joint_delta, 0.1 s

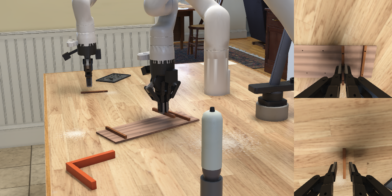R joints -17 43 4 95 -4 43 17, 529 -492 55, 0 1 -100, -11 -99 -1, 30. L joints 49 40 -6 100 5 40 9, 345 -46 58, 0 0 -100, -92 -40 0, 5. Camera 678 1230 450, -21 -94 -27, -97 22 -3

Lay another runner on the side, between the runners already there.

R501500501502500498499500 L500504501504501492499495
